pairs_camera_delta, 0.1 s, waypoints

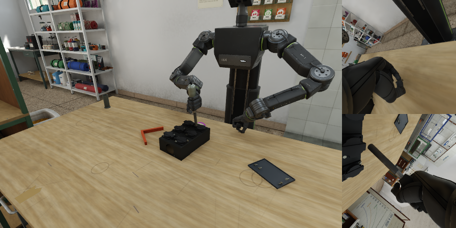R 68 -20 891, -69 51 -52, 72 37 -59, 0, tips 30 53 86, 17 30 59, 5 26 63, -7 22 59, -18 23 58. L 363 98 1074, -12 93 35, 34 37 -86, 0, tips 15 -33 90, 16 -45 91, 5 -37 56, -8 -35 51, -18 -34 45. Base. Camera 577, -5 -91 -42

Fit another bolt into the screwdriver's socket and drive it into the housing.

R: position x=+66 y=-7 z=+7 rotation rx=+6.0 ry=-4.3 rz=-12.8 thumb thumb_x=-1 thumb_y=+2 thumb_z=-1 index index_x=-1 index_y=+8 index_z=-12 middle middle_x=+0 middle_y=+12 middle_z=-17 ring ring_x=-2 ring_y=+15 ring_z=-15 little little_x=-1 little_y=+11 little_z=-22 | L: position x=-24 y=+1 z=+2 rotation rx=-10.8 ry=-21.4 rz=+10.9 grip=+1 thumb thumb_x=+0 thumb_y=-1 thumb_z=-2 index index_x=+0 index_y=+2 index_z=-1 middle middle_x=+0 middle_y=+0 middle_z=-1 ring ring_x=+0 ring_y=+0 ring_z=+0 little little_x=+0 little_y=+0 little_z=-1 | base forward=+0 left=+0 turn_left=+0.0
